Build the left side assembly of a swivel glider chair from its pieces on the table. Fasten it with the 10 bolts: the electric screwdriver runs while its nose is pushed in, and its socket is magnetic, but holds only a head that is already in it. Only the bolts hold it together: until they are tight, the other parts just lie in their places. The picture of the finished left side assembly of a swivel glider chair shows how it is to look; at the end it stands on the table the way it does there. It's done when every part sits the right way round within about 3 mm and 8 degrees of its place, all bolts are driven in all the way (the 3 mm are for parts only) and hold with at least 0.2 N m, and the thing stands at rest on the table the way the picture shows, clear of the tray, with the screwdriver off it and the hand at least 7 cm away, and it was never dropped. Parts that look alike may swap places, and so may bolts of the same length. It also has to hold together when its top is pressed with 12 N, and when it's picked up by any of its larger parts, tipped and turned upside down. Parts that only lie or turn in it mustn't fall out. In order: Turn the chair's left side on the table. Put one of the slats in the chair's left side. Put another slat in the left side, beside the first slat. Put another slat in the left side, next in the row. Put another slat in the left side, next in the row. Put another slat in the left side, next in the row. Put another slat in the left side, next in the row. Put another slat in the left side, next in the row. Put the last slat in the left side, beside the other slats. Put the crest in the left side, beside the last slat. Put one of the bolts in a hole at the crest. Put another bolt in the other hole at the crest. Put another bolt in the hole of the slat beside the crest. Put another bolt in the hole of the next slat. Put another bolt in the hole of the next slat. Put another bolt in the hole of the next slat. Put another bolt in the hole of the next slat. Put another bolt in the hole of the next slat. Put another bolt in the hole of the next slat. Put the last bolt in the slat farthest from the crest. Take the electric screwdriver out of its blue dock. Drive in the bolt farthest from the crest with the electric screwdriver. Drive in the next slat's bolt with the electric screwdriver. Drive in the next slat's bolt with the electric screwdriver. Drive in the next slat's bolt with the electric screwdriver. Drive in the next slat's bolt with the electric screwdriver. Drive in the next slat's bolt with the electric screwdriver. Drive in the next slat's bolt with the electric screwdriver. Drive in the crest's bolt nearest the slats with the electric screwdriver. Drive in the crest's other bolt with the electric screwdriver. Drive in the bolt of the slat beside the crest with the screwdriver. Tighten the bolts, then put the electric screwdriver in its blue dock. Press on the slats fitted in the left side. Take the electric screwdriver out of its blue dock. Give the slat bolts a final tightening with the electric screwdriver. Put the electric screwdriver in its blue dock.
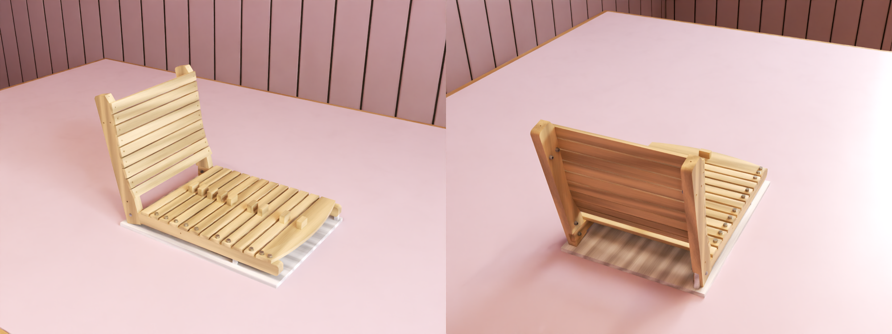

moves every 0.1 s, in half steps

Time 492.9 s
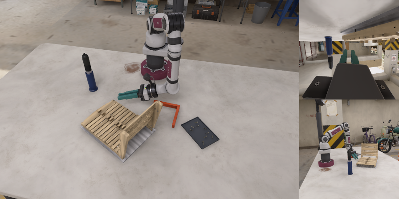C545 R468677424405529507488485402012

R592500460464536473500
R594506455465536471500
R595510451466536468495
R595514451466534468500
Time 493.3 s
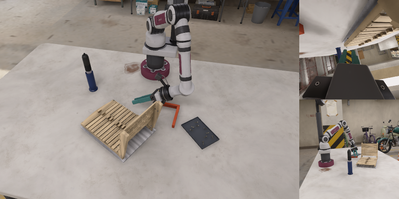C545 R487677415416550521459467415015

R595516453467534470500
R595514451467534470500
R594512449468536467500
R595512446468536467500
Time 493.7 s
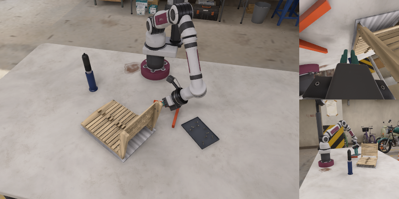C545 R506680405434571525433461437010

R596514444468534467500
R598514443468534467500
R598512443471536468500
R598512439473536468500
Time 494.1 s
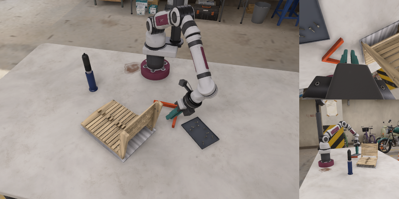C545 R526682394457588521413466464010

R598514437472536466500
R596514437472536466500
R597514439474536465500
R591520441474536467500
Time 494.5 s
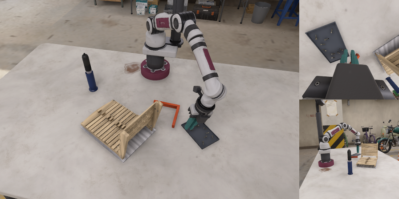C545 R546685382481598512402482492010

R579526448478532470500
R558528463482524477500
R536522476488516485500
R517514487495508491500
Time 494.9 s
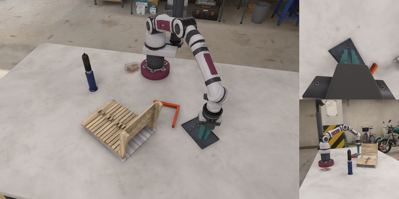C545 R558690374498600502401497511010

hold
hold
R500500500
hold
